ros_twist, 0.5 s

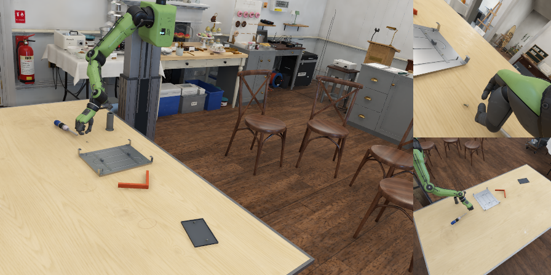R 337 -586 799, 2 -9 -100, 40 -91 9, 2, tips 18 34 106, 18 60 108, 6 43 74, -10 40 66. Base. Camera 2032 -1304 1657, -67 63 -40, 63 76 15

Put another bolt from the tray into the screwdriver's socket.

twist: {linear: {x: 0.000, y: 0.000, z: -0.008}, angular: {x: 0.00, y: 0.00, z: 0.00}}
gripper: {position: 0.003}
thumb: {thumb_x: 0.000, thumb_y: 0.000, thumb_z: 0.000}
index: {index_x: 0.000, index_y: 0.000, index_z: 0.000}
middle: {middle_x: 0.000, middle_y: 0.000, middle_z: 0.000}
ring: {ring_x: 0.000, ring_y: 0.000, ring_z: 0.000}
cmd_vel: {linear: {x: 0.000, y: 0.000}, angular: {z: 0.000}}
